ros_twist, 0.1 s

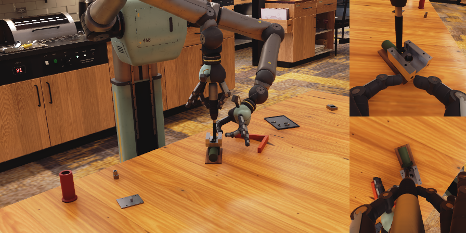R 535 -14 193, 0 -1 -100, -79 -61 1, 24, tips 0 -22 144, 23 87 141, 0 20 146, -23 78 145. L 505 45 55, 15 -87 -47, -99 -17 0, 16, tips 0 18 129, 23 -102 129, 0 -16 131, -23 -103 129. Base. Camera 1766 -872 660, -82 47 -32, 51 86 -6

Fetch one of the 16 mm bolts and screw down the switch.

right_twist: {linear: {x: -0.001, y: 0.000, z: -0.032}, angular: {x: 0.00, y: 0.00, z: 0.00}}
right_gripper: {position: 0.010}
right_thumb: {thumb_x: 0.000, thumb_y: 0.000, thumb_z: 0.000}
right_index: {index_x: 0.000, index_y: 0.000, index_z: 0.000}
right_middle: {middle_x: 0.000, middle_y: 0.000, middle_z: 0.000}
right_ring: {ring_x: 0.000, ring_y: 0.000, ring_z: 0.000}
left_twist: {linear: {x: 0.000, y: 0.000, z: 0.000}, angular: {x: 0.00, y: 0.00, z: 0.00}}
left_gripper: {position: 0.016}
left_thumb: {thumb_x: 0.000, thumb_y: 0.000, thumb_z: 0.000}
left_index: {index_x: 0.000, index_y: 0.000, index_z: 0.000}
left_middle: {middle_x: 0.000, middle_y: 0.000, middle_z: 0.000}
left_ring: {ring_x: 0.000, ring_y: 0.000, ring_z: 0.000}
cmd_vel: {linear: {x: 0.000, y: 0.000}, angular: {z: 0.00}}
